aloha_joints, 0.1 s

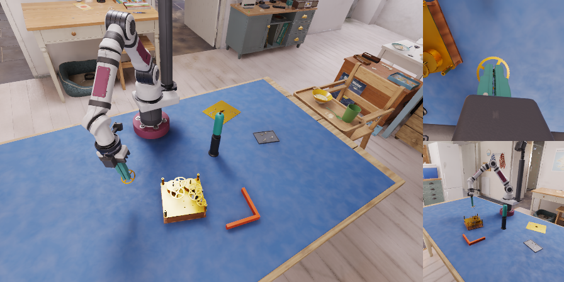R joints 39 30 103 -4 59 -24, 328 -212 126, 6 16 -99, -62 -76 -16, 2. Camera 864 -286 812, -57 43 -70, 51 85 11
[0.674, 0.525, 1.797, -0.068, 1.036, -0.411, 0.02]

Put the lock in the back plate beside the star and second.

[0.551, 0.488, 1.808, -0.041, 0.972, -0.409, 0.00]
